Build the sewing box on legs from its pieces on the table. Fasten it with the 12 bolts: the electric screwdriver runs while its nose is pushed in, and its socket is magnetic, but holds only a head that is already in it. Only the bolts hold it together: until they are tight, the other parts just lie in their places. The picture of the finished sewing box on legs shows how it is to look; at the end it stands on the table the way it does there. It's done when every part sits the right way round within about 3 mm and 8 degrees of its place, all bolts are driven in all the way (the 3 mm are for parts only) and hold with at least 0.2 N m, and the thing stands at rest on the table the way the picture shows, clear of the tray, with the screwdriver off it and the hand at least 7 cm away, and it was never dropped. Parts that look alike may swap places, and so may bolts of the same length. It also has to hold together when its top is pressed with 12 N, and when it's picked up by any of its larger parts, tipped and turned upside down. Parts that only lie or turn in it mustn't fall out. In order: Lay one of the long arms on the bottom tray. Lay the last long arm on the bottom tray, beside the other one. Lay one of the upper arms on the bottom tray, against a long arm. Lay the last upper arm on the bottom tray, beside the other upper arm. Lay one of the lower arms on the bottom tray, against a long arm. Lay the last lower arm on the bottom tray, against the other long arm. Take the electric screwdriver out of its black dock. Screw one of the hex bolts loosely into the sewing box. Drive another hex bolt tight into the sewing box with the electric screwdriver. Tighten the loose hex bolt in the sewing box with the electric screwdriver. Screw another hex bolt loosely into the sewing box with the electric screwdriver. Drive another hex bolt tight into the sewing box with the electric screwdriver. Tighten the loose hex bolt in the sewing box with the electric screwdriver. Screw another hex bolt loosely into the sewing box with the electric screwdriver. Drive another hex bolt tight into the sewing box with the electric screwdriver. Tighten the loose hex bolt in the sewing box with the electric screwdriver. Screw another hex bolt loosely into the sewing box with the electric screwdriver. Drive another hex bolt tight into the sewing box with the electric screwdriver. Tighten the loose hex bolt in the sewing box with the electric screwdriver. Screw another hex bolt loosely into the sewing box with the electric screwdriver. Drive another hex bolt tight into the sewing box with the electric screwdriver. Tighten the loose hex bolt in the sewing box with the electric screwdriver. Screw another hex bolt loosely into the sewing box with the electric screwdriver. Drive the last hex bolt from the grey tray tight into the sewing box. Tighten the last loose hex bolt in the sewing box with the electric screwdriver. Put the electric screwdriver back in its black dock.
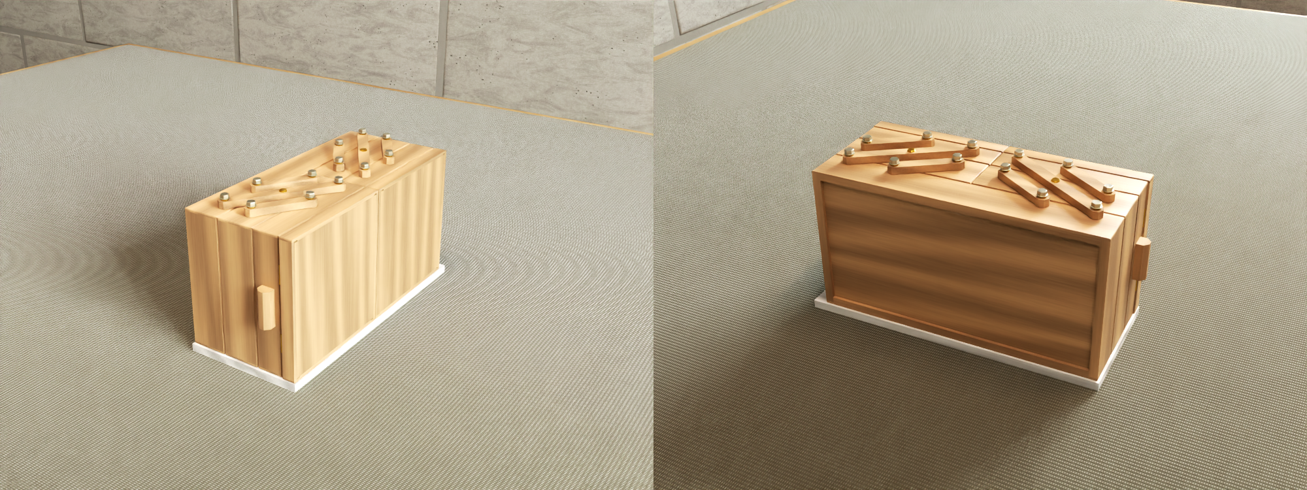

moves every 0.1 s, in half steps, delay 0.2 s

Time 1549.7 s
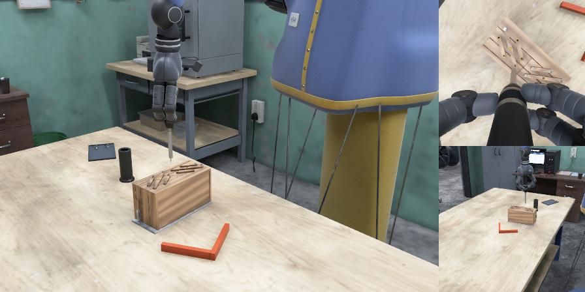C522 R466583510496600505495505400015t500476659i515518659m485511660e433461600

hold
hold
hold
hold
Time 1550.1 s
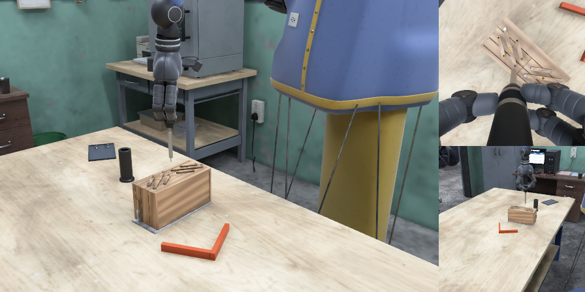C522 R467582509496600505495505400015t500476659i515518659m485511660e433461600

hold
hold
hold
hold
hold
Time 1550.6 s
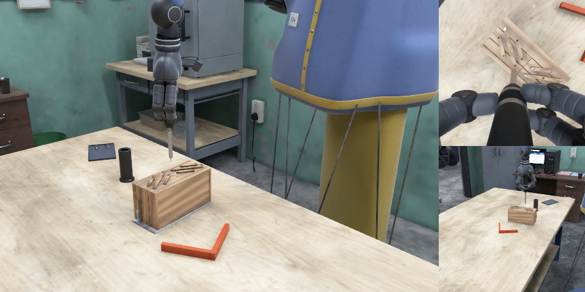C522 R467582510496600505495505400015t500476659i515518659m485511660e433461600

hold
hold
hold
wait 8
Rt500512494
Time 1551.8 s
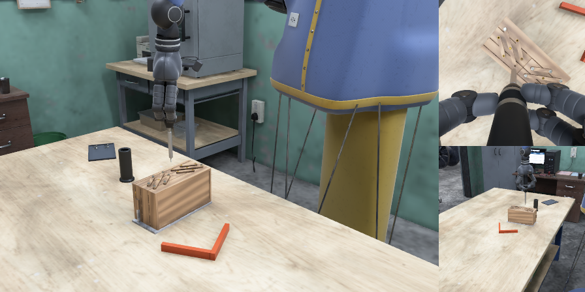C522 R466582510496600505495505400015t500476659i515518659m485511660e433461600

hold
hold
hold
hold
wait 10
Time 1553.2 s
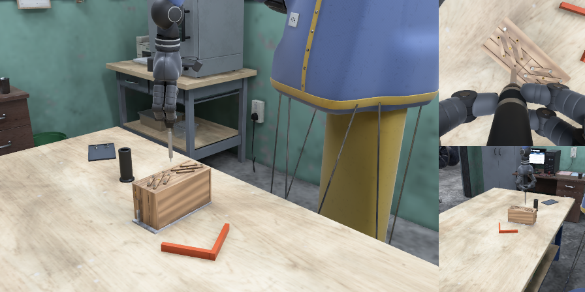C522 R466582510496600505495505400015t500476659i515518659m485511660e433461600

hold
hold
hold
hold
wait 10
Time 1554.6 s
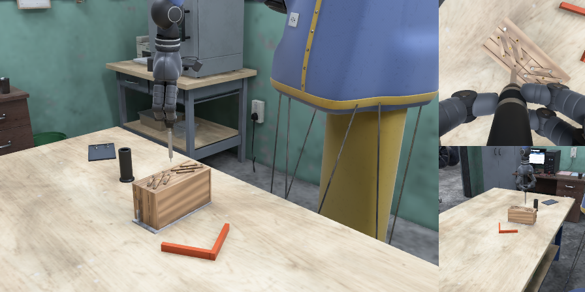C522 R466582510496600505495505400015t500476659i515518659m485511660e433461600

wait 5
Rt500512495
hold
Ri500486492
hold
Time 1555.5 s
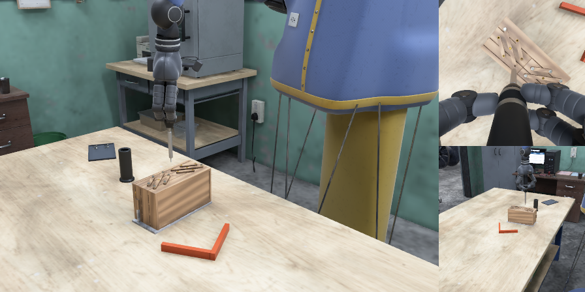C522 R466582510496600505495505400015t500476659i515518659m485511660e433461600

hold
hold
hold
hold
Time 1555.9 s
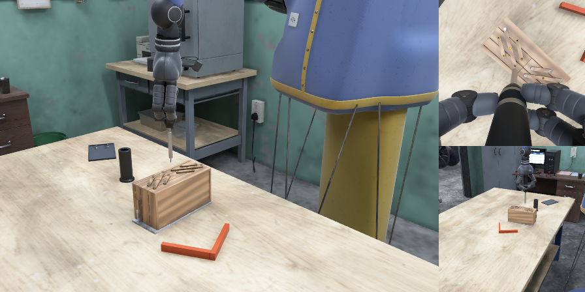C522 R466582510496600505495505400015t500476659i515518659m485511660e433461600

hold
hold
hold
hold
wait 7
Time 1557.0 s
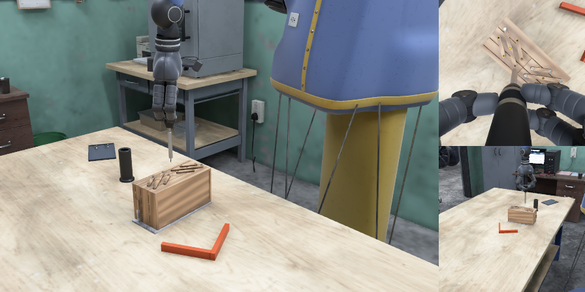C522 R466582510496600505495505400015t500476659i515518659m485511660e433461600

hold
hold
hold
hold
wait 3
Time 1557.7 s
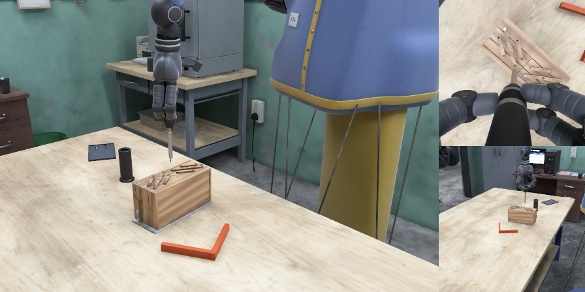C522 R466582510496600505495505400015t500476659i515518659m485511660e433461600

hold
hold
hold
hold
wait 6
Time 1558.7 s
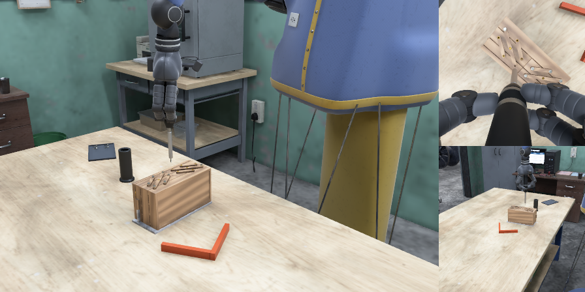C522 R466582510496600505495505400015t500476659i515518659m485511660e433461600

hold
hold
hold
hold
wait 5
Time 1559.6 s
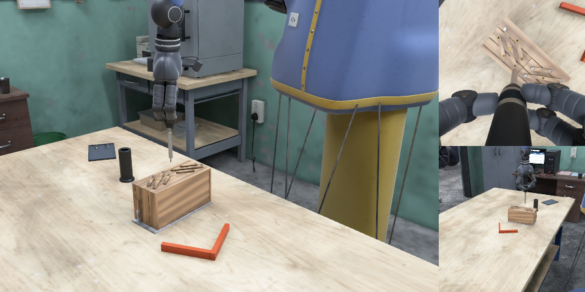C522 R466582510496600505495505400015t500476659i515518659m485511660e433461600

hold
hold
hold
hold
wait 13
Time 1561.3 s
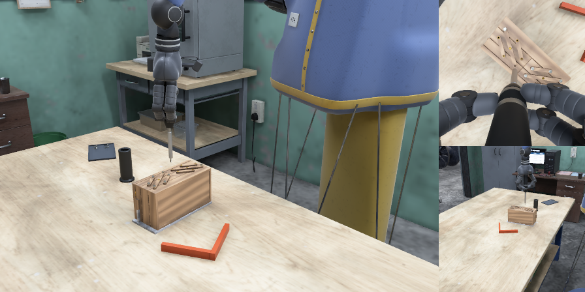C522 R466582510496600505495505400015t500476659i515518659m485511660e433461600

hold
hold
hold
hold
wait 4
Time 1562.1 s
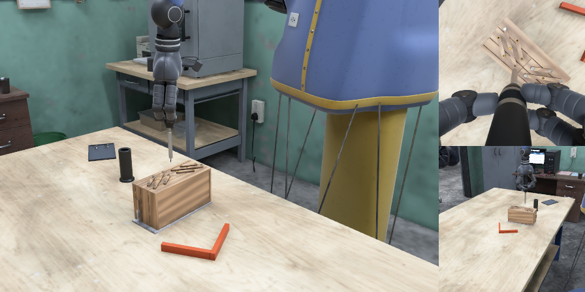C522 R466582510496600505495505400015t500476659i515518659m485511660e433461600

hold
hold
hold
hold
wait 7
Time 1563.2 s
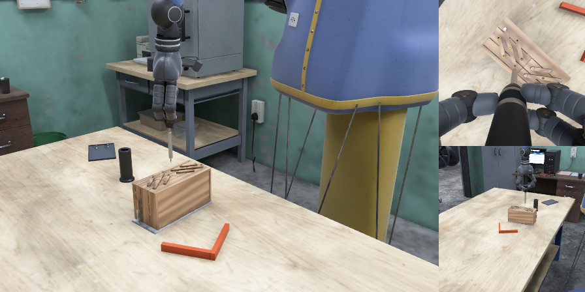C522 R466582510496600505495505400015t500476659i515518659m485511660e433461600

hold
hold
hold
hold
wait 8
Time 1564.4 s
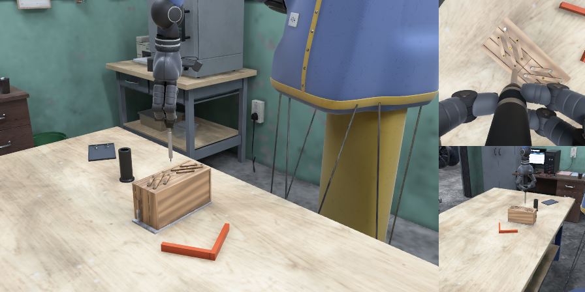C522 R466582510496600505495505400015t500476659i515518659m485511660e433461600

hold
hold
hold
hold
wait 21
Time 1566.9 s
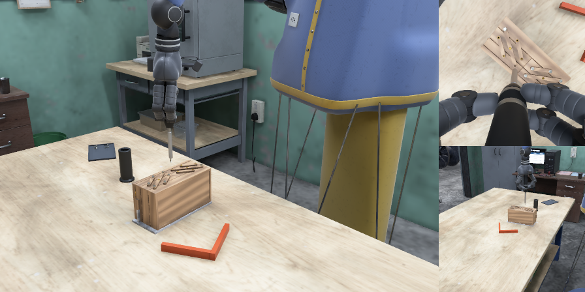C522 R466582510496600505495505400015t500476659i515518659m485511660e433461600

hold
hold
hold
hold
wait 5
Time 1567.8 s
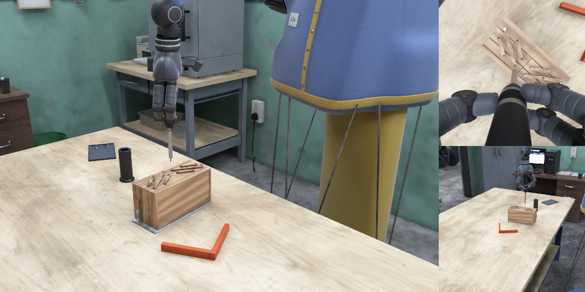C522 R466582510496600505495505400015t500476659i515518659m485511660e433461600

hold
hold
hold
hold
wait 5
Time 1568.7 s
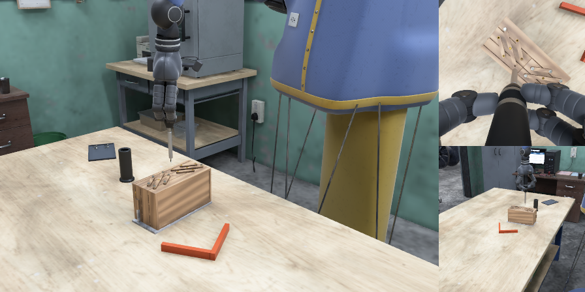C522 R466582510496600505495505400015t500476659i515518659m485511660e433461600

hold
hold
hold
hold
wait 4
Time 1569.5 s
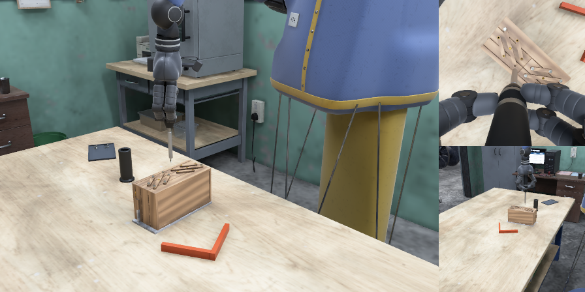C522 R466582510496600505495505400015t500476659i515518659m485511660e433461600

hold
hold
hold
hold
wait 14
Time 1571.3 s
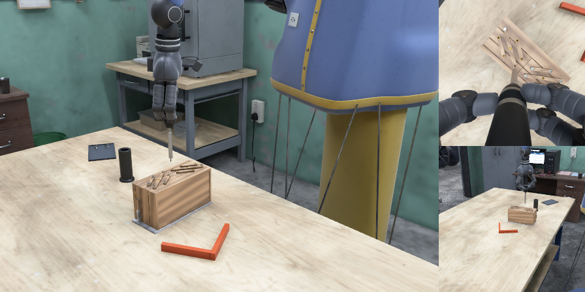C522 R466582510496600505495505400015t500476659i515518659m485511660e433461600

hold
hold
hold
hold
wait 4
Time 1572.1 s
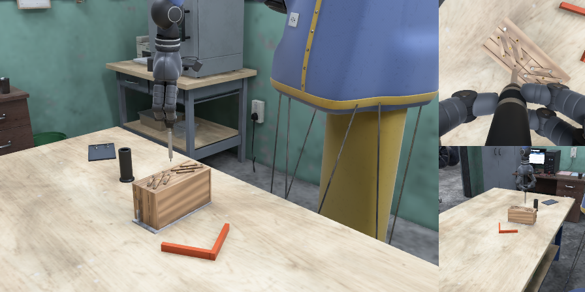C522 R466582510496600505495505400015t500476659i515518659m485511660e433461600

hold
hold
hold
hold
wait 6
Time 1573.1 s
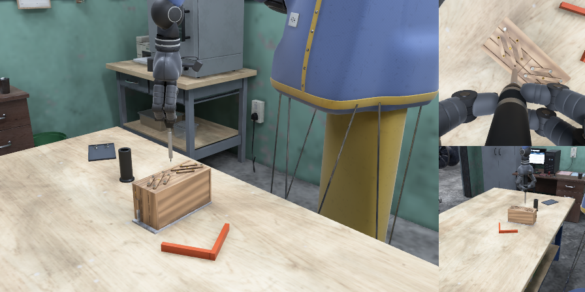C522 R466582510496600505495505400015t500476659i515518659m485511660e433461600

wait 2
R504498498e502496496
R504506498e504492492
R506510498e506490492
R506514500e508490492
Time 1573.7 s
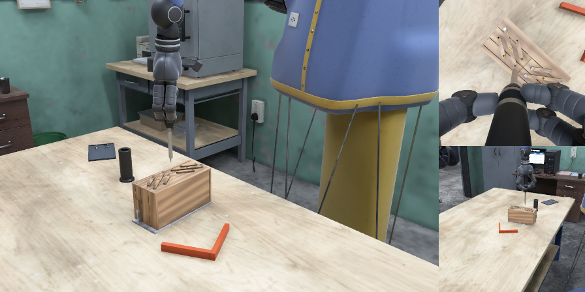C522 R467583510496600505495505400015t500476659i515518659m485511660e434459599

R506512500e508492492
hold
R504498500
hold
